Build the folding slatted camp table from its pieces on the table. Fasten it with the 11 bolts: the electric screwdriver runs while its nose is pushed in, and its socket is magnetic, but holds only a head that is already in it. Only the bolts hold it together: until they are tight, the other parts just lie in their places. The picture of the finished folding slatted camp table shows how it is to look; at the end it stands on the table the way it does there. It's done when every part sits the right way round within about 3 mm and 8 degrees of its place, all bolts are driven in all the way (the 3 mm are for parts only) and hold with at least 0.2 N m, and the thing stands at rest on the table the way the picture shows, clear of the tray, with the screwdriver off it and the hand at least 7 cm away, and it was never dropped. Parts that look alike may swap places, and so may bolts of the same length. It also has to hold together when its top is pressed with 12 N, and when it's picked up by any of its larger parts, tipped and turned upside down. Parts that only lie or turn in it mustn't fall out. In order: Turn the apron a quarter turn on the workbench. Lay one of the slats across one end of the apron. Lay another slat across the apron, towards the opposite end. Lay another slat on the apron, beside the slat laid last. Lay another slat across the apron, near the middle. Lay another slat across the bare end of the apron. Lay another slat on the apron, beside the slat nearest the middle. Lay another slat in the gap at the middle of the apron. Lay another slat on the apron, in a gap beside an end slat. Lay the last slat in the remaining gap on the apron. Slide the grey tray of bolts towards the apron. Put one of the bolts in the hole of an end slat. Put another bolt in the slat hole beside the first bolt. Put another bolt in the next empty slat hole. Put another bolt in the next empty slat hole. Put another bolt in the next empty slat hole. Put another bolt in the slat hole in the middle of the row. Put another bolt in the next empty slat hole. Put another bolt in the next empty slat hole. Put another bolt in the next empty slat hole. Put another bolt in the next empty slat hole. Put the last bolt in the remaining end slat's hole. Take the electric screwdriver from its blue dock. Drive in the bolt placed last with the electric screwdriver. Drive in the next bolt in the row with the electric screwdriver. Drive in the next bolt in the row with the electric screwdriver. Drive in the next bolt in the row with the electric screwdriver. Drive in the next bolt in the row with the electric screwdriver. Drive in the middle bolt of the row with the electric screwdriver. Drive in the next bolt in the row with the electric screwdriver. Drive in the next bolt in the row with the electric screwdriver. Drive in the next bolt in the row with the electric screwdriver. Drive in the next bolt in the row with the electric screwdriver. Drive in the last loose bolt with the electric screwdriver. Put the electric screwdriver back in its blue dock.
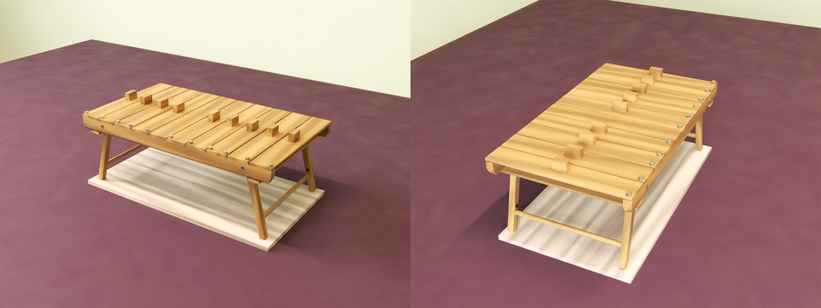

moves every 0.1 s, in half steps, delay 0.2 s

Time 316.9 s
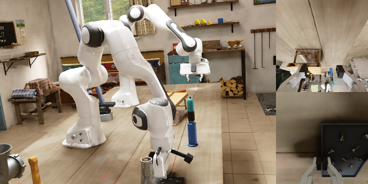C513 R513645520500600500473500404003e467511586 L587608772484591461592500461059e504488804

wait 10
R501500504
R502500510
R506500517
R510502527
R512502536
R514504546
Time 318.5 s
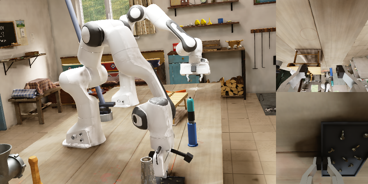C513 R513645522500600500472500404003e467510586 L587608772484591461592500461059e504488804

R518498553
R518496553
R518496557
R517506558
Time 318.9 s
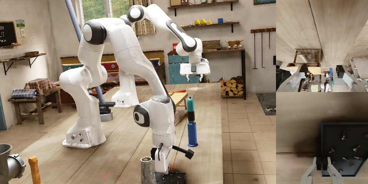C513 R515645529500600500472500404003e468508589 L587608772484591461592500461059e504488804

R514504554
R494500483
hold
hold
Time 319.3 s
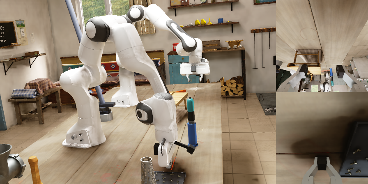C513 R518645542500600500473500404000e470506594 L587608772484591461592500461059e504488804

R506500507 L500500500
L500500500
L500500500
hold
